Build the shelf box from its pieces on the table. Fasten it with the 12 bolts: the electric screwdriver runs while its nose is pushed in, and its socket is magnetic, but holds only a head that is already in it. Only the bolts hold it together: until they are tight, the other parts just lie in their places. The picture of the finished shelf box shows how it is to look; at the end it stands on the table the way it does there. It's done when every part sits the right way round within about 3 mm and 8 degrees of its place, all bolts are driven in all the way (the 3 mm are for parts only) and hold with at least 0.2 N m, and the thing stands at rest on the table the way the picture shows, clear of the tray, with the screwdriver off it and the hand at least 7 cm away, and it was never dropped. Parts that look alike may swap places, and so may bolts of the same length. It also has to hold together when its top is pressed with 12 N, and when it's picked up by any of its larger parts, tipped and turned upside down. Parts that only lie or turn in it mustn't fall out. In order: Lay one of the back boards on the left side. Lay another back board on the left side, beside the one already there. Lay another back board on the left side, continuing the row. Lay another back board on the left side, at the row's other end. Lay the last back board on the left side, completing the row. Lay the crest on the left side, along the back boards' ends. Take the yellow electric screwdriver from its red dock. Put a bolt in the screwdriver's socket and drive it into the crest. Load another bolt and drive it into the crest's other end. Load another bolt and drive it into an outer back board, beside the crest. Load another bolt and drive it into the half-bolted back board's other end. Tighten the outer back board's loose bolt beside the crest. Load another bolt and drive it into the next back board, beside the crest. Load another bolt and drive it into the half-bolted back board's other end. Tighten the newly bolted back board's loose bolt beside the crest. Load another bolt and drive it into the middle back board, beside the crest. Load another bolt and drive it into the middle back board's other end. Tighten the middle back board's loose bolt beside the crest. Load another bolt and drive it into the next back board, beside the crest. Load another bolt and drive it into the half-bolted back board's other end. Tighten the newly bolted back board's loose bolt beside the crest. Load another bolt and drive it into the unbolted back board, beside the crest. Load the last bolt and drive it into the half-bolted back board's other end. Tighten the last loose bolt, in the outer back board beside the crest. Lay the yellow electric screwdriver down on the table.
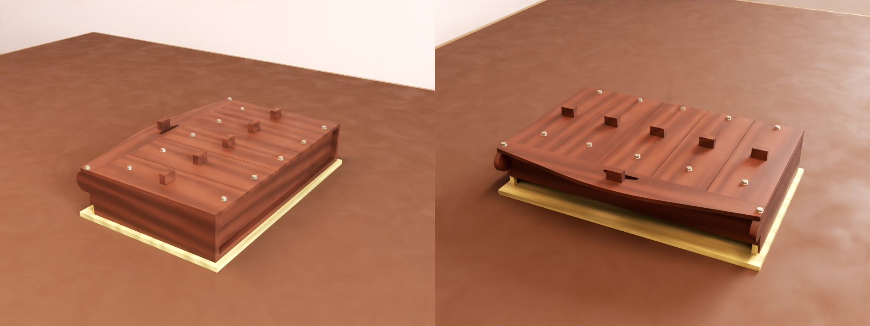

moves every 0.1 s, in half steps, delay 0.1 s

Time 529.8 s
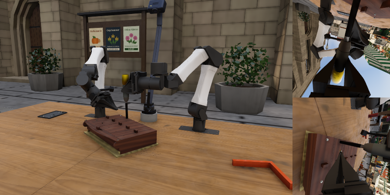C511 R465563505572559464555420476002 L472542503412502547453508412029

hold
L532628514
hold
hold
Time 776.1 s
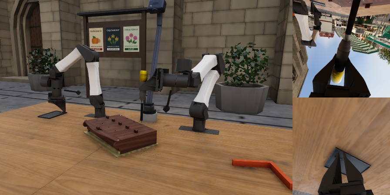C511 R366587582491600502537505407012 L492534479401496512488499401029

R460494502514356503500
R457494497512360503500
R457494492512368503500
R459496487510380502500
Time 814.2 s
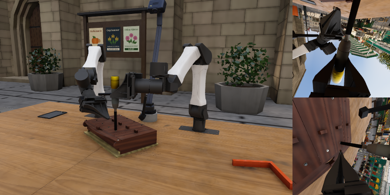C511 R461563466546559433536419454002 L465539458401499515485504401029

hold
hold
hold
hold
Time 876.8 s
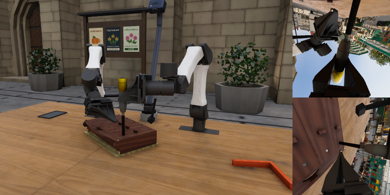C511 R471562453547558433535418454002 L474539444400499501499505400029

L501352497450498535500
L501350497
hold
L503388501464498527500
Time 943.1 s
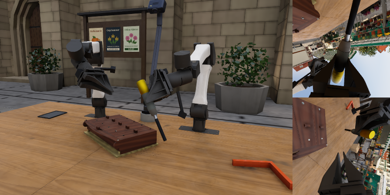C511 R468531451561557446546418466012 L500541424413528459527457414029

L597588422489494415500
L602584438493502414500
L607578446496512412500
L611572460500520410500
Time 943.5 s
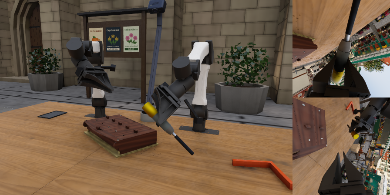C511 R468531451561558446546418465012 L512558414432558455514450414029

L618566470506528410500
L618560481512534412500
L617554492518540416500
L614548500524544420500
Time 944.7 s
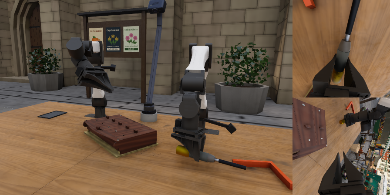C511 R468530451561558446546418465012 L546586415494600497451494413029

L516518486505502491500
L516512486
L515506485499500494500
L512500484
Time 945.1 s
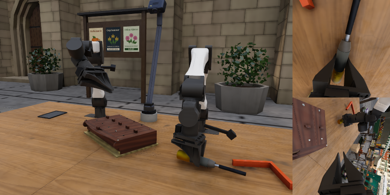C511 R468530451561558446546418465012 L547591416496600502449500414029

hold
hold
hold
hold
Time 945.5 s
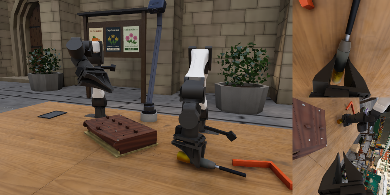C511 R468530451561558446546418465012 L547591416497600503449501414029

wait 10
R500488504497500499500 L506500489498500496500
R500496500500500500500 L501504493499500498500
R500500500 L500508496501500497500
hold
L501506493
hold
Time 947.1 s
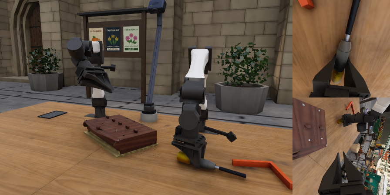C511 R468531451561558446546418465012 L547592416497600504449502414029

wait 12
L501504493499500498514
L501504493499500498504
hold
hold
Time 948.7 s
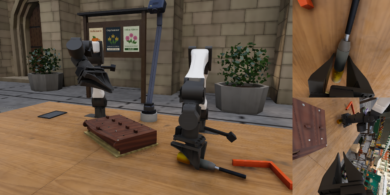C511 R468531451561558446546418465012 L547592416497600504449502414033

L504504494499500498506
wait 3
L502504495
hold
L502504495499500498515
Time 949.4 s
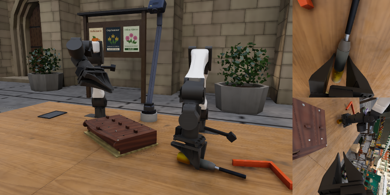C511 R468531451561558446546418465012 L547592416497600504449502414039

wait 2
L500490491496500500500
L499470487489500500500
L500452485486500502500
L499436483482500504500
L501418488
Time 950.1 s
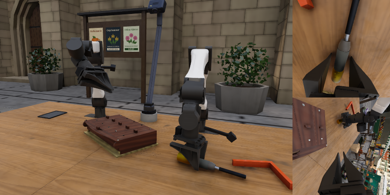C511 R468531451561558446546418465012 L546592416497600504449501414054

L504404498486500502500
L506410508497500499500
L509426516510500493500
L510440513516500493500
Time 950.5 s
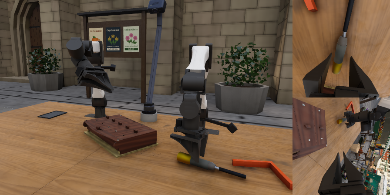C511 R467531451561558446546418465012 L546584415495600498449496414054

L509454511
L508474508
L506494504510500493500
hold
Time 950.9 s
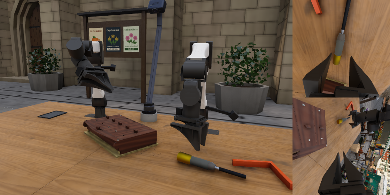C511 R468531451561558446546418465012 L546574415495600500449498414054

L504508500
hold
hold
hold
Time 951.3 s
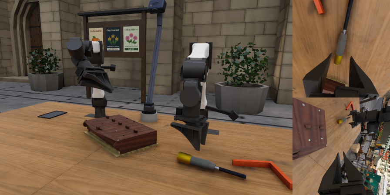C511 R467531451561558446546418465012 L546575416497600503449501414054

hold
hold
hold
hold
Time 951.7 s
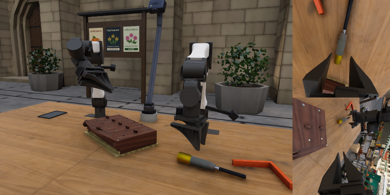C511 R467531451561558446546418465012 L546575416497600503449501414054

hold
hold
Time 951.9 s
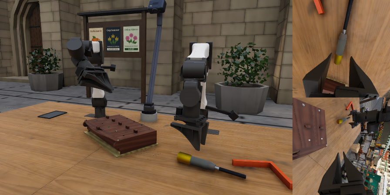C511 R467531451561558446546418465012 L546575416497600503449501414054

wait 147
L504504498
done
